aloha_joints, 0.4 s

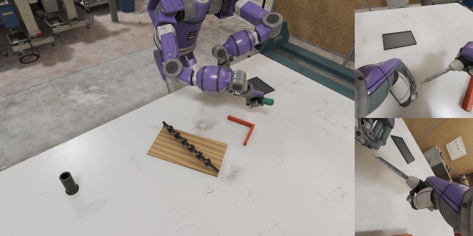R joints 83 22 -55 77 73 -61 -66, 604 -9 801, 37 3 -93, -9 100 -1, 0, tips 35 64 103, 20 38 67, 5 37 67, -10 35 60. L joints 114 14 -114 119 51 -90 -145, 428 -14 792, 46 -45 -76, -9 -88 47, 0, tips 17 -38 106, 19 -55 107, 7 -44 70, -10 -41 63. Torso joints 372. Base. Camera 1149 -800 1596, -61 39 -69, 53 85 1
[1.987, 0.241, -1.997, 2.080, 0.893, -1.571, -2.539, 0.00, 0.017, -0.038, 0.106, 0.019, -0.055, 0.107, 0.007, -0.044, 0.070, -0.010, -0.041, 0.063, 1.448, 0.392, -0.952, 1.351, 1.272, -1.062, -1.146, 0.00, 0.035, 0.064, 0.103, 0.020, 0.038, 0.067, 0.005, 0.037, 0.067, -0.010, 0.035, 0.060, 0.372, 0.000, 0.000, 0.000]

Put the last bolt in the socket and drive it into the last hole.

[2.001, 0.256, -1.990, 2.124, 0.904, -1.591, -2.523, 0.04, 0.017, -0.034, 0.107, 0.018, -0.060, 0.108, 0.006, -0.044, 0.072, -0.010, -0.040, 0.066, 1.478, 0.510, -0.954, 1.580, 1.063, -1.100, -0.870, 0.00, 0.034, 0.064, 0.102, 0.021, 0.046, 0.057, 0.006, 0.045, 0.060, -0.010, 0.044, 0.052, 0.373, 0.000, 0.000, 0.000]
